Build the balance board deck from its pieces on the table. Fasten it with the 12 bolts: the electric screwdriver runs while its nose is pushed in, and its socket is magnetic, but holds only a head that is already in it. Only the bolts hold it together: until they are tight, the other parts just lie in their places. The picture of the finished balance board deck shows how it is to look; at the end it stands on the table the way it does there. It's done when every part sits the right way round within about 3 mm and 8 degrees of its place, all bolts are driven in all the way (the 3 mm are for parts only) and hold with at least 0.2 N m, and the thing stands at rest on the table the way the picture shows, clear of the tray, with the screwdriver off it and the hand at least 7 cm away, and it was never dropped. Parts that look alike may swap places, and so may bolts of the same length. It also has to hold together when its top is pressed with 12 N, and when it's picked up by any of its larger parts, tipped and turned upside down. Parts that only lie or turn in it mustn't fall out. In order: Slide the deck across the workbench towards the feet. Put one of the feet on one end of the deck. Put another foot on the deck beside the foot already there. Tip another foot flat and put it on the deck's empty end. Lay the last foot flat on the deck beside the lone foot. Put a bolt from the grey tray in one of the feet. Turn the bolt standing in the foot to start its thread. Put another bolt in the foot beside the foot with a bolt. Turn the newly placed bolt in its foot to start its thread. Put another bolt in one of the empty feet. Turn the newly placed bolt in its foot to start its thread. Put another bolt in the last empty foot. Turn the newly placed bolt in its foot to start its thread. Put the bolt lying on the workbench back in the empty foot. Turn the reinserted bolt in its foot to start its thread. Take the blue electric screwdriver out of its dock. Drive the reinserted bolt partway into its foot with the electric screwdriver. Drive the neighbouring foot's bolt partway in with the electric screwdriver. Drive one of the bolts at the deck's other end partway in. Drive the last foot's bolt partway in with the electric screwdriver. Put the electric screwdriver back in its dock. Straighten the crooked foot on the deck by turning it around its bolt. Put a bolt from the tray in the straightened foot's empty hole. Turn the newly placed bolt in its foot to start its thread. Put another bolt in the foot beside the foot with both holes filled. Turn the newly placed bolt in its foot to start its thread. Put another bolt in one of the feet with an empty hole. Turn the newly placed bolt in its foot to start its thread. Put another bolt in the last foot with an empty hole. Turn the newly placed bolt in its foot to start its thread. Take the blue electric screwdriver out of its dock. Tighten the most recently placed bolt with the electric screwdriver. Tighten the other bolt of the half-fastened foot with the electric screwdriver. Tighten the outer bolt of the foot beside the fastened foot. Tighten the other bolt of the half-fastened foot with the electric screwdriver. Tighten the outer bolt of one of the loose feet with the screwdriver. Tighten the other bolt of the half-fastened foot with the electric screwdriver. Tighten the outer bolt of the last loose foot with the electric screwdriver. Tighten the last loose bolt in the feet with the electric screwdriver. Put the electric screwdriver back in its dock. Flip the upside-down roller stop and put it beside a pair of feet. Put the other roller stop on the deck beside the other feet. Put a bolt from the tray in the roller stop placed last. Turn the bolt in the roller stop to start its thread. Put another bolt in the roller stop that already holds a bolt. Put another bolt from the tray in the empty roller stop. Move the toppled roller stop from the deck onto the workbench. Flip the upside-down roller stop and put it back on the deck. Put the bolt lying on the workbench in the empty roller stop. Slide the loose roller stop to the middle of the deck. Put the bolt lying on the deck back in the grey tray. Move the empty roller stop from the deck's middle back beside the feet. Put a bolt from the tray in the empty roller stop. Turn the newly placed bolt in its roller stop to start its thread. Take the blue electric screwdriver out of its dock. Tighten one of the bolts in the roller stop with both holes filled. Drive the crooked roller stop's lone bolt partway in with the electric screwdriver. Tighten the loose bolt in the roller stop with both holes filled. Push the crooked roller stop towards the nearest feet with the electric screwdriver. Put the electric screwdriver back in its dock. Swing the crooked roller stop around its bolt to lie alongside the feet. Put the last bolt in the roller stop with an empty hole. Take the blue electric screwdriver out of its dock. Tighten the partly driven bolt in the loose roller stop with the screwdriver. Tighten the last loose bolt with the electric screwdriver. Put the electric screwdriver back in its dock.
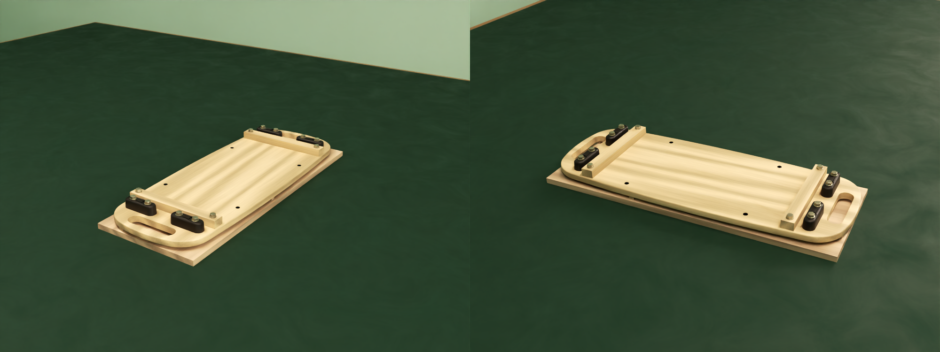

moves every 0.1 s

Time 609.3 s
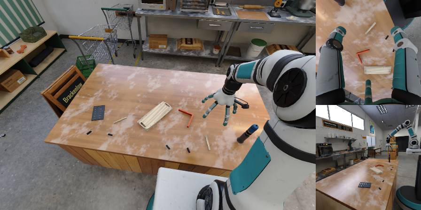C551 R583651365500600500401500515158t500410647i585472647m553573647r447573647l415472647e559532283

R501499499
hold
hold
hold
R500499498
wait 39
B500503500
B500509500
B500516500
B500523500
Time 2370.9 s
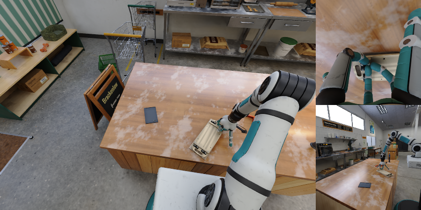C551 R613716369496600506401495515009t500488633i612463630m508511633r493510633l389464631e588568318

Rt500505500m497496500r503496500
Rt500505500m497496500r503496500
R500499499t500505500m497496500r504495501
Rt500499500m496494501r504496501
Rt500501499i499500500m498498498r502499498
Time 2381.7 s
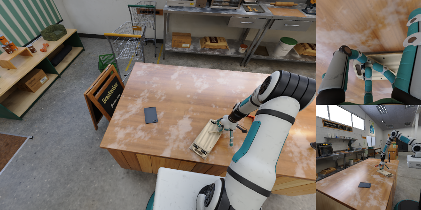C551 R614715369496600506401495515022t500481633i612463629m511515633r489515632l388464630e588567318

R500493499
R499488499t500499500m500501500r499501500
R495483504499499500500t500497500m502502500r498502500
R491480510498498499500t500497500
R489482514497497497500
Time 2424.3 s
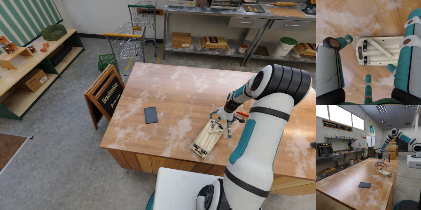C551 R607704376500600500400500509114t500431647i612463630m537551647r463551647l387463629e580562318

Rt500508500m493491500r507491500
Rt500508500m493491500r507490500
Rt500508500m493491500r507490500
Rt500508499m493491499r507490497
Rt500508499m493490495r507490493
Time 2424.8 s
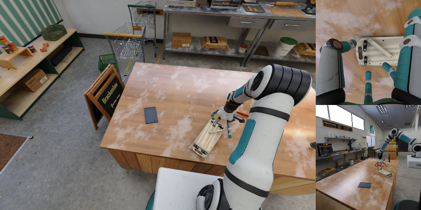C551 R607704376500600500400500509083t500443647i612463630m528538647r474536645l387463629e580562318

Rt500509499m493490491r507491490
Rt500510500m494491489r506492489
Rt500511498m494492490r506492492
Rt500511495m494492494r506492496
Rt500511491m494492497r506491498
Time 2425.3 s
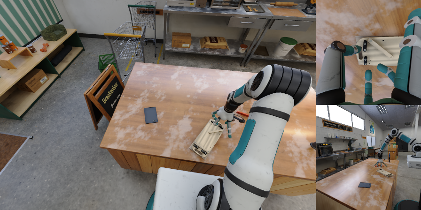C551 R607704376500600500400500509050t500459643i612463630m518524633r483523633l387463629e580562318

Rt500510488m494492499r503495499
Rt500510491m497495499r503496499
Rt500510495m498497500
Rt500509499m499499500
Rt500507500
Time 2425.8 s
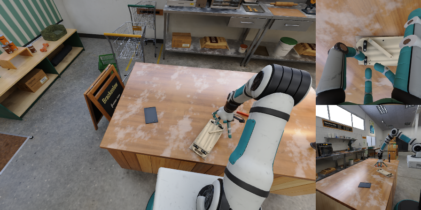C551 R607704376500600500400500509031t500475633i612463630m513518633r487518632l387463629e580562318

Rt500495501m499499499r501499500
Rt500502497i498501502m497495497r503495498l504501503
Rt500503500i500500499m500500499r500500501l500500499
Rt500505500m501501501r499501501l499500499
hold
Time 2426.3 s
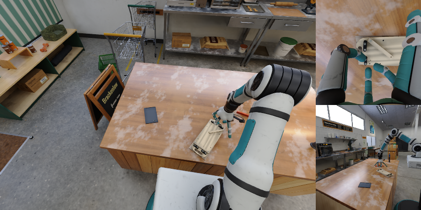C551 R607704376500600500400500509027t500478633i611464630m513517632r488517632l388464629e580562318

Rl499500500
Ri501500500
Ri500500501
Ri500500501
hold
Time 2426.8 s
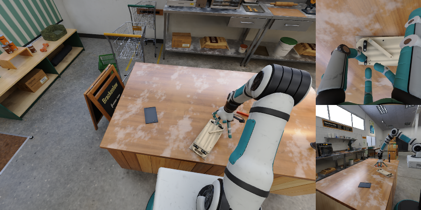C551 R607704376500600500400500509028t500478633i612464630m513518633r487518633l387464630e580562318

hold
hold
Ri501500499l500500499
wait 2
Ri502499498l496499496
Rl496499496
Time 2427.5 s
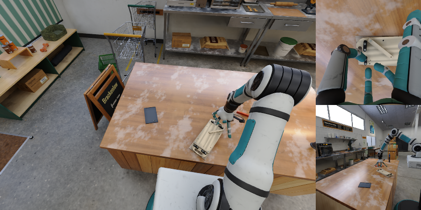C551 R607704376500600500400500509028t500478633i612464630m513518633r487518633l390465632e580562318

hold
Ri501500499l496498496
hold
Rt500501500m499500500l497499497
R503502496501493500500t500504500m497497500r502497500
R508508490502482500500t500505500m497496500r503496500
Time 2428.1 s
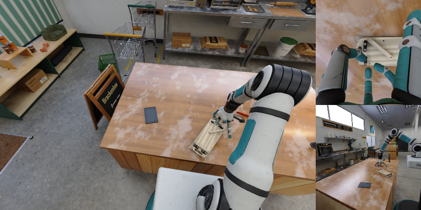C551 R607704376500600500400500507028t500478633i611464631m513518633r487518633l388463630e580562318

R511512485502476499500t500505500m497496500r503496500
R512512483502474499500t500503498i501499499m499497498r502498498l499499499
R511511485502475499500t500509494i499500501m495493495r505493495l501500501
R510511486502478499500t500513490i496501504m493490491r507490491l504501503
R507510491501485499500t500510493i493502506m494492494r506491494l507502506
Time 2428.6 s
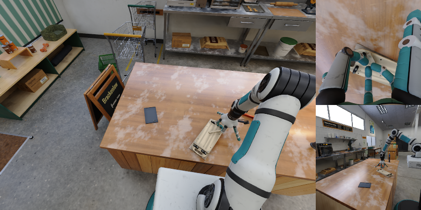C551 R613711368501600504408502461006t500490628i610464632m507509629r493510629l390464632e585563316

R503508496t500494505i502499497m502504504r498503504l497499497
R501505499
Rl495499496
Ri504499497l496499496
R499499499i501500500l497499497
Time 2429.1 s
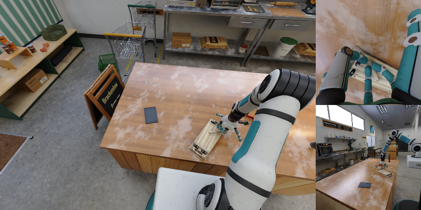C551 R615714368501600504410503456015t500484632i612463629m509513632r491512633l389464631e586565317

Ri501500500
hold
R500500499
R501501499
R501502500
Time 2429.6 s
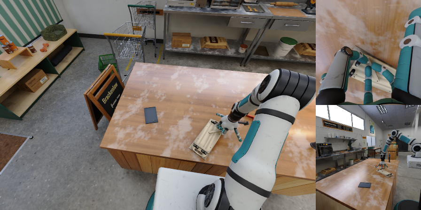C551 R614714367501600504410503456015t500484633i613463629m509513633r491512633l387463629e586565317

R500503500500499500500
R499503500
R499503499
hold
R500500499
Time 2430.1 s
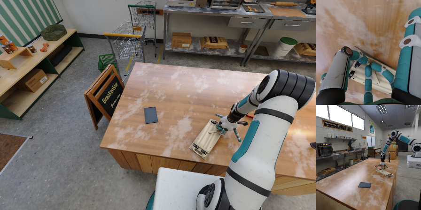C551 R614716368501600504411503455015t500484633i613463629m509513633r491512633l387463629e587567318

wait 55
Rt500503500m498497500r502497500
Rt500505500m497496500r503496500
R500500499501501500500t500505500m497496500
Rt500501499i499500500m499498499r501499499l501500501
Rt500502498i497501503m498498498r502498498l504501504
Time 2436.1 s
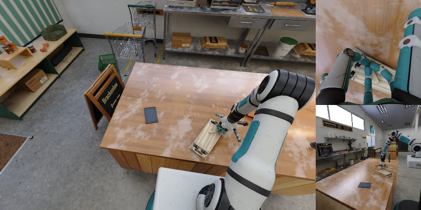C551 R614716368501600505410503456007t500489632i613463629m507509633r493509633l387463629e587567318

Ri496501504m498498498l506502505
Ri497501502r502498499l504502504
Rt500501500i498501502l503501503
Ri498501502l504501503
Ri496501503l502500501
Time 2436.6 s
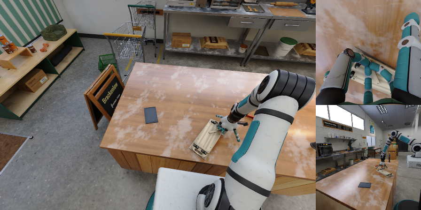C551 R614716368501600505410503456003t500490631i607465634m506508632r494507631l394466635e587567318

Ri499500501l501500501
Rl502501502
Ri499500500l503501502
Ri500501500l500501500
Rl498500499
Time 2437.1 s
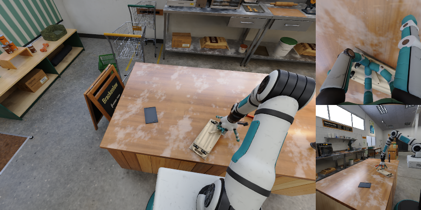C551 R614716368501600505410503456003t500490631i605466636m506508631r494507631l398467639e587567318

Ri497501502
Ri497501502
hold
Ri498500501
Rl501500500
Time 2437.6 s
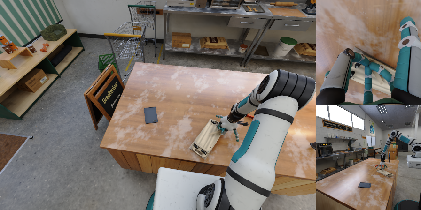C551 R614716368501600505410503456003t500490631i602467638m506508632r494507631l394466635e587567318

hold
Rl502500501
Rl503501502
hold
hold
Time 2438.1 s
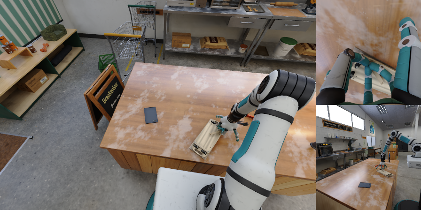C551 R614716368501600505410503456003t500490631i601467638m506508632r494507631l397467637e587567318

hold
hold
hold
hold
hold
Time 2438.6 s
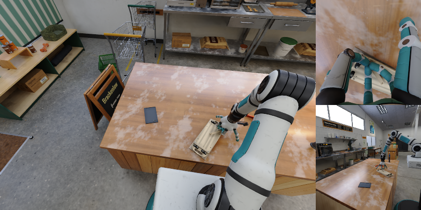C551 R614716368501600505410503456003t500490631i601467638m506508632r494507631l398467638e587567318

hold
hold
hold
hold
hold
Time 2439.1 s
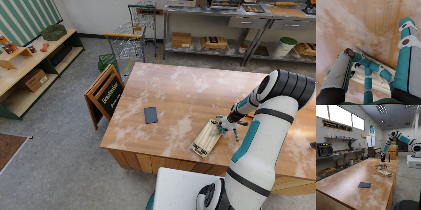C551 R614716368501600505410503456003t500490631i601467638m506508632r494507631l398467638e587567318

hold
hold
hold
hold
hold
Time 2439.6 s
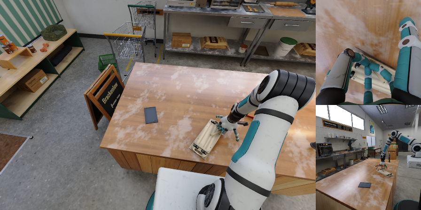C551 R614716368501600505410503456003t500490631i601467638m506508632r494507631l398467638e587567318

hold
hold
hold
Rt500500501i511497491m500500501r500501501l490497492
hold
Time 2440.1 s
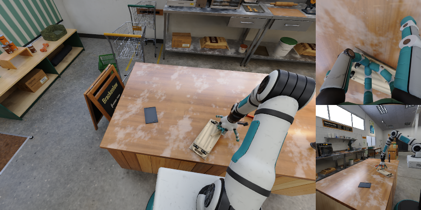C551 R614716368501600505410503456003t500490632i606466635m506508632r494507631l394466635e587567318

Ri510497492l491497493
Rr500501501l496498496
Rr500501501
hold
hold
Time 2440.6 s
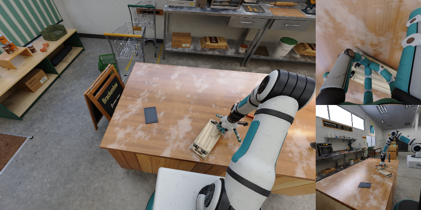C551 R614716368501600505410503456004t500490632i613463629m506508633r494508632l391464633e587567318

Rl498500498
hold
Rl498500498
Rl495498495
hold
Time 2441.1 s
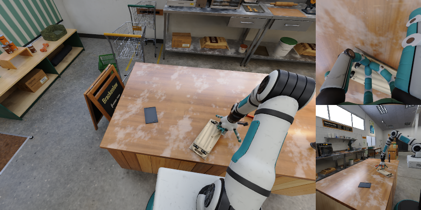C551 R614716368501600505410503456004t500490632i613463629m506508633r494508633l393465634e587567318

hold
hold
Rl498499498
hold
hold
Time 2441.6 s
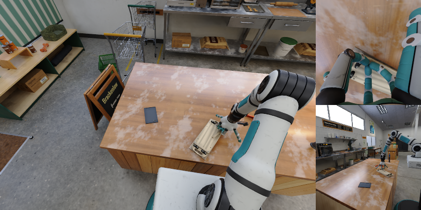C551 R614716368501600505410503456004t500490632i613463629m506508633r494508633l391464633e587567318

Rl496499496
hold
hold
R500499500l497499498
R500499499
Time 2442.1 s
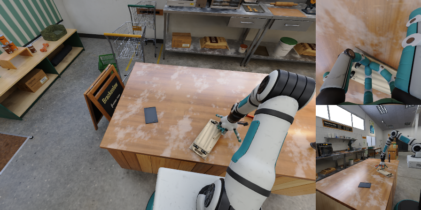C551 R614716368501600505410503456004t500490632i613463629m506508633r494508633l390464632e587567318

Rl496499496
Rl498499498
hold
hold
hold
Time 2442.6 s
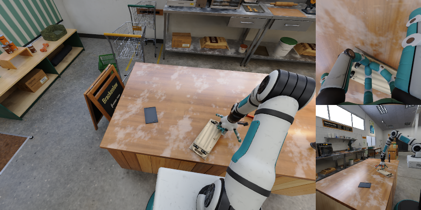C551 R614716368501600505410503456004t500490632i613463629m506508633r494508633l387463629e587566318

hold
hold
R499500500
R499500501
hold
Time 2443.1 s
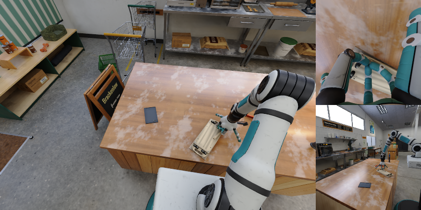C551 R614716368501600505410503456004t500490632i613463629m506508633r494508633l388463629e587567318

R500499500
R500499500
hold
R500500500
R499499500
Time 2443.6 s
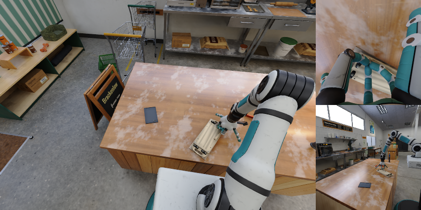C551 R614716368501600505410503456004t500490632i613463629m506508633r494508633l388463629e587567318

R499499500
hold
hold
hold
hold
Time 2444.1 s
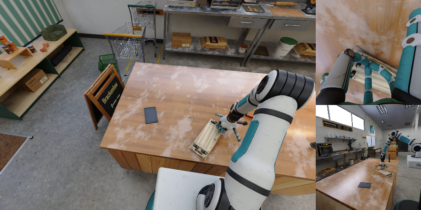C551 R614716369501600505410503456004t500490632i613463629m506508633r494508633l388463629e587567318

hold
hold
hold
hold
hold
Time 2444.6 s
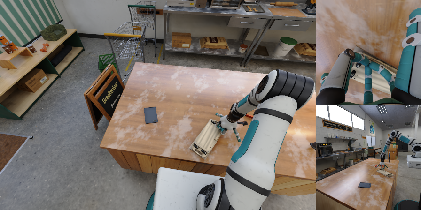C551 R614716369501600505410503456004t500490632i613463629m506508633r494508633l388463629e587567318

hold
hold
hold
hold
hold
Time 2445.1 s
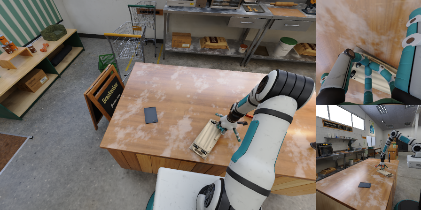C551 R614716369501600505410503456004t500490632i613463629m506508633r494508633l388463629e587567318

hold
hold
hold
hold
hold
